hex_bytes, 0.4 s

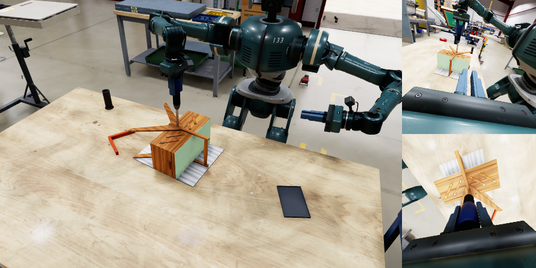R -90 523 953, 0 100 0, -59 0 -81, 35. L 379 555 838, -90 13 43, 43 0 90, 9. Base. Camera 860, 1 61 79, 100 -1 0

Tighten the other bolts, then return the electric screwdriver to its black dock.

7F87FB7E5800800800FD6800800800800800800E9B800800800
